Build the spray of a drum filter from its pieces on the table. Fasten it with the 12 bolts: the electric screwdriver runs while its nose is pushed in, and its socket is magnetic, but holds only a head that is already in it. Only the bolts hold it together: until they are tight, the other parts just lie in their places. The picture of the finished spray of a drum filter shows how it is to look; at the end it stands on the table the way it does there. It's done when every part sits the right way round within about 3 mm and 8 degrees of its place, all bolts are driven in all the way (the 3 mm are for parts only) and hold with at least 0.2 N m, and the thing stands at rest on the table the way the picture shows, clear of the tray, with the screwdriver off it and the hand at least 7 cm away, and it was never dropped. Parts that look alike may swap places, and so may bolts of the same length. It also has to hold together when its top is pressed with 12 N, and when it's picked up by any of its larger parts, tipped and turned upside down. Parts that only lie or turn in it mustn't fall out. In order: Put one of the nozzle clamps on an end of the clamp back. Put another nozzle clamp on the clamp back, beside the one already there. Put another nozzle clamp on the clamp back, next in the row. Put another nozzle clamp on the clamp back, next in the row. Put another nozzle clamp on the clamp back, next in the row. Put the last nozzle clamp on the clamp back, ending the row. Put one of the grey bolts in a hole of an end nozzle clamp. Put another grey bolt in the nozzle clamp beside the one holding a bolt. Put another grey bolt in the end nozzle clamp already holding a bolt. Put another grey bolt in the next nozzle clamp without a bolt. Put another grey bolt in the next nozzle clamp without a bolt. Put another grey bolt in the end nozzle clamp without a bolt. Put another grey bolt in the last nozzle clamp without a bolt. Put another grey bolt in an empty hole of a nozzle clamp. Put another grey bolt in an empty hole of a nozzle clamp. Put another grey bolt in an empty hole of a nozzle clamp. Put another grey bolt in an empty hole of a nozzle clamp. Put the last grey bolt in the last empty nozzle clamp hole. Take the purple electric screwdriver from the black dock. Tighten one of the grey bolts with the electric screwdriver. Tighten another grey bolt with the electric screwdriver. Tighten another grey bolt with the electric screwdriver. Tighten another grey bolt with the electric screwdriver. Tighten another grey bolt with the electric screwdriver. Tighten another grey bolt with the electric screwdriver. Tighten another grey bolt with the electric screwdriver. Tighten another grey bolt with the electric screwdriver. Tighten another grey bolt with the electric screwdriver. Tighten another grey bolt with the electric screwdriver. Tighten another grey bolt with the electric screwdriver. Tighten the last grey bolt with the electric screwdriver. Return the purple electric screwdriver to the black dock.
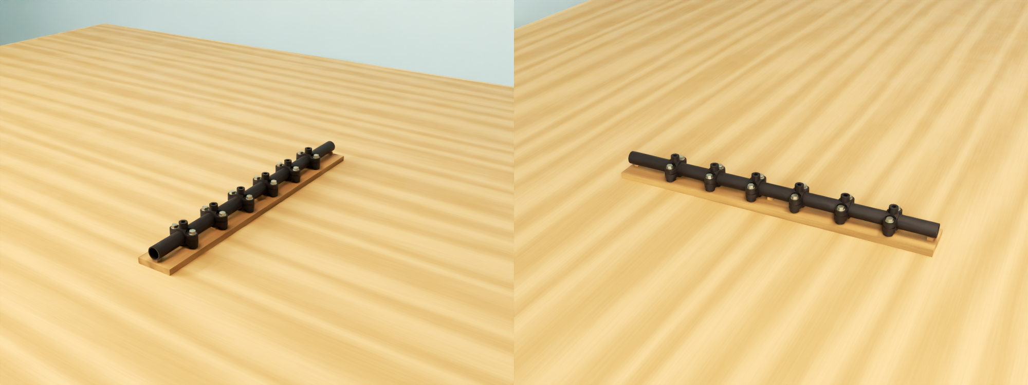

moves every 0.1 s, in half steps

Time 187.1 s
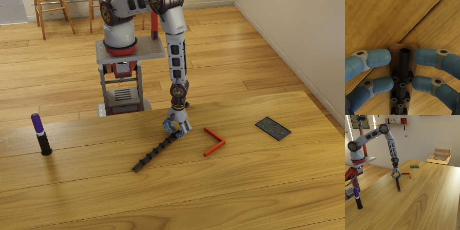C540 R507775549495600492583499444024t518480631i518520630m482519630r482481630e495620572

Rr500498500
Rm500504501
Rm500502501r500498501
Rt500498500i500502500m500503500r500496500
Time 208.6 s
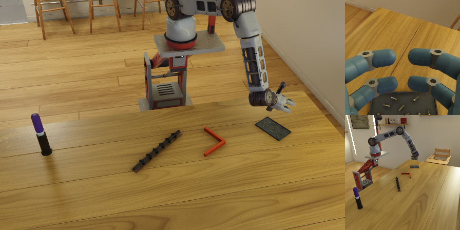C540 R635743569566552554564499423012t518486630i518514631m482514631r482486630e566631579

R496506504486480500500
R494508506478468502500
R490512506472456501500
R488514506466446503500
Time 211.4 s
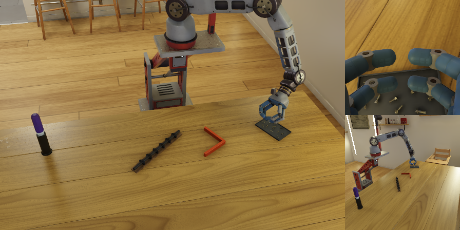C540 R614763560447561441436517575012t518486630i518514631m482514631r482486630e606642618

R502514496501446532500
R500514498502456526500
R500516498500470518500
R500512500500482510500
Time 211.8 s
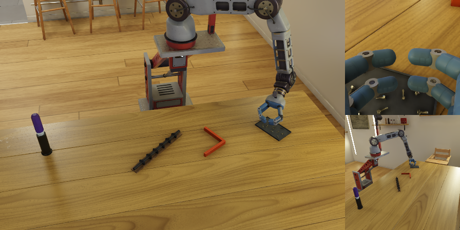C540 R614766559457553427414502551012t518486630i518514631m482514631r482486630e608646620

R500508500500492504500
hold
hold
R500500500
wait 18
R500504500
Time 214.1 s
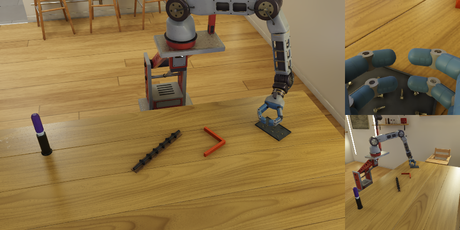C540 R615767559459552425412501548012t518486630i518514631m482514631r482486630e608646621

R500510498500502500500
R500512498
R498512498500504500500
R498512498
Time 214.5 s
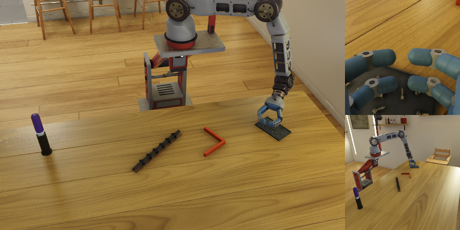C540 R614769559458552426413501550012t518486630i518514631m482514631r482486630e608649620

R500512496500504500500
R500508498
R500508498
R500510500
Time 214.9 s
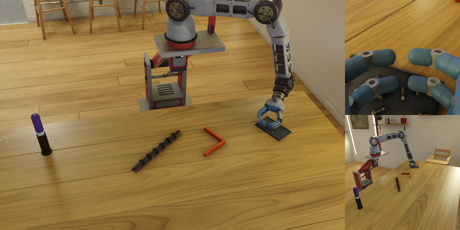C540 R614771558457552427414501551012t518486630i518514631m482514631r482486630e608651620

R500510500
R500508500
hold
R500500500
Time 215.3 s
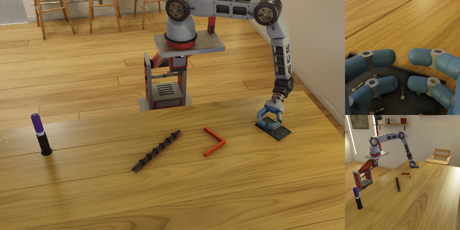C540 R614772558457552427414500551012t518486630i518514631m482513630r482486630e609652619

hold
Rm500501501
hold
hold
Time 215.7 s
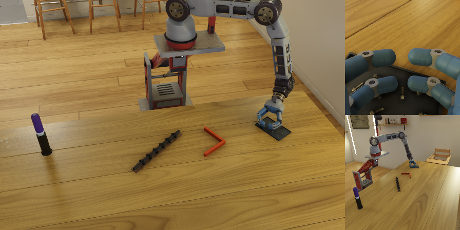C540 R614772558457552427414501551012t518486630i518514631m482514631r482486630e609652619

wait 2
Rm500501500
R500498500
R502498502
R506498508
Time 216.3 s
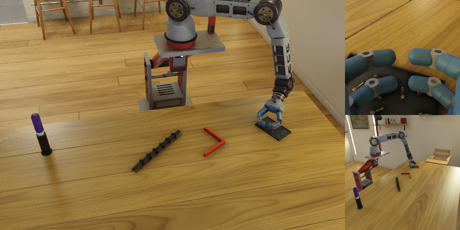C540 R614772558457552427414501551012t518486630i518514631m482514631r482486630e609652620

R508500512
R508500512
R508500512
R508500512
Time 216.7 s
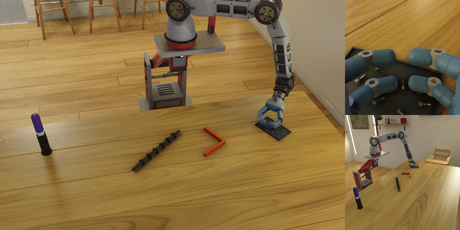C540 R616772561457552427414501551012t518486630i518514631m482514631r482486630e609652622

R506500508
R500502502
R498502498
Rm500499500
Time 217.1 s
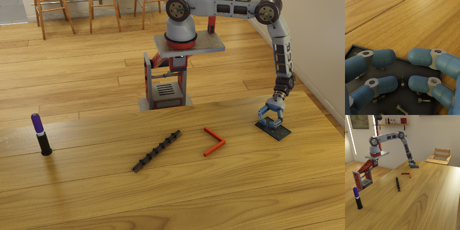C540 R616772561457552427414501551012t518486630i518514631m482514630r482486630e610652622

hold
hold
hold
hold
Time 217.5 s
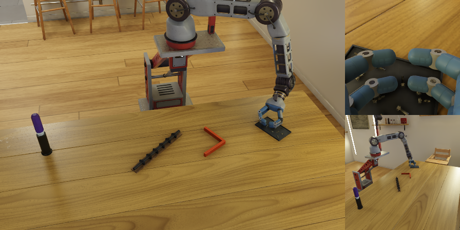C540 R616772561457552427414501551012t518486630i518514631m482514630r482486630e610652622

hold
Rm500501500
hold
hold
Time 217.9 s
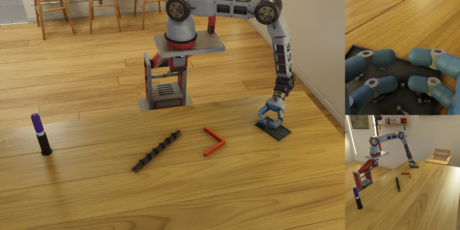C540 R616772561457552427414501551012t518486630i518514631m482514630r482486630e610652622

R500502500504500498500
R500504498512500494500
R500504498512500492500
hold
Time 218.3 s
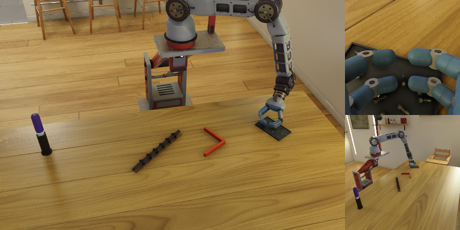C540 R616773561459558430414501551012t518486630i518514631m482514630r482486630e609650621

Rm500500501
hold
Rt500504500i500496500m500497501r500503500
Rt500505500i500495500m500496500r500505500
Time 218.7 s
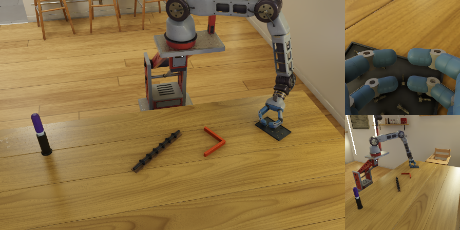C540 R616773561459558430414500551008t518488630i518513631m482512630r482487630e609649621

Ri500495500m500495500
Rt500504500i500495500m500496500r500505500
R498502500t500503500i500495500m500496501r500505500
Rt500503500i500495500m500496501r500505500
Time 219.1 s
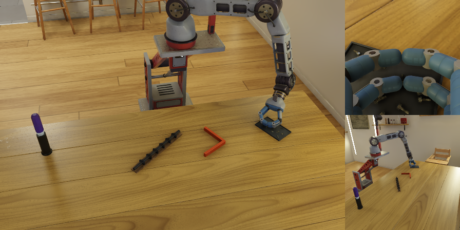C540 R616773561459558430414501551000t518492631i518507631m482508631r482492631e609649621

Ri500499500m500500501r500501500
Rt500501499i500497498m500497498r500503498
Rt500502498i500495496m500495496r500505496
hold
hold
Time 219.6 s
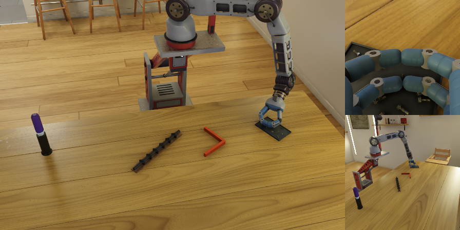C540 R616773561459558430414501551000t518493630i518505630m482508630r482492630e609649620

hold
R500502500
hold
R500500500
R500498500
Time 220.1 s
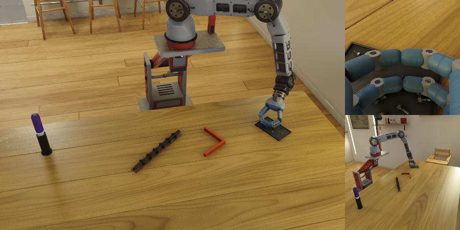C540 R616772561459558430414501551000t518493630i518505630m482507629r482493630e609649621

R500498500
R500496500r500505498
R500496500t500502498i500495497m500495498
Rt500503498r500504498
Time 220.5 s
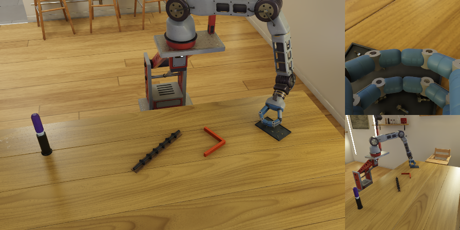C540 R616772561459558430414501551000t518493630i518505630m482506629r482494629e609648621

Ri500494497m500495498r500505498
Rt500504498i500493496m500494497r500506497
Rm500493496r500507496
Rt500505498i500493496r500507496
Rt500504498
Rt500502499i500497498m500497498r500503498
Rt500498500i500502500m500501500r500499500
Rt500497501i500505501m500504501r500496501
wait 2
Rt500498500i500502500m500503500r500497500
Rt500497500i500503500m500503500r500497500
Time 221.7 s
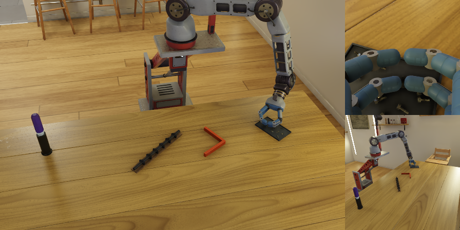C540 R616772561459558430414501551004t518490631i518510631m482510630r482490630e609648621

Ri500502500
Rt500499500
Rt500498500i500502500m500502500r500498500
Ri500502500m500502500r500498500
Ri500502500
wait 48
R500498500
R500494500
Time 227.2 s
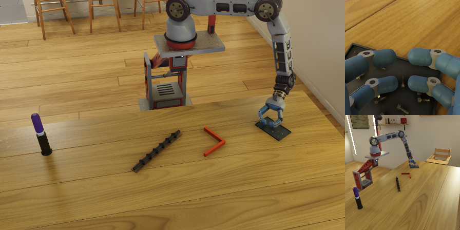C540 R616772561459558430414501551011t518486631i518514631m482514631r482486631e609648621

R500488500
R498482496498500502500
R496480492494500504500
R492482488492498506500
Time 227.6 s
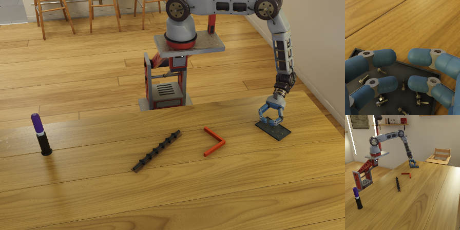C540 R616768561458557429414501551011t518486631i518514631m482514631r482486631e608646621

R492486488492498504500
R494494492496498504500
R498500496496500502500
R500502498498500502500
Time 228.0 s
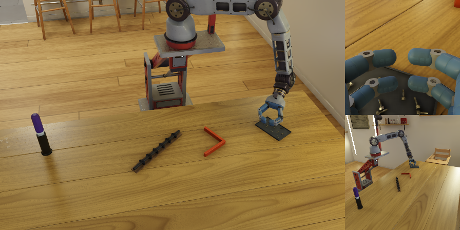C540 R615767559458553426413500550011t518486631i518514631m482514631r482486631e608647620

hold
hold
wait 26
R500504500
R500508500
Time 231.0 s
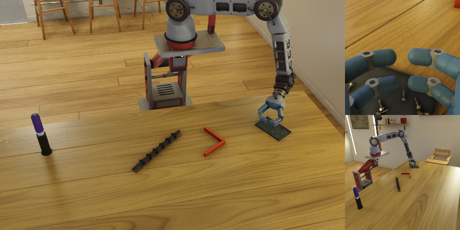C540 R615767559457552426413500550011t518486631i518514631m482514631r482486631e608647620

R500512502
R502512502500502500500
R502510502
R502506502
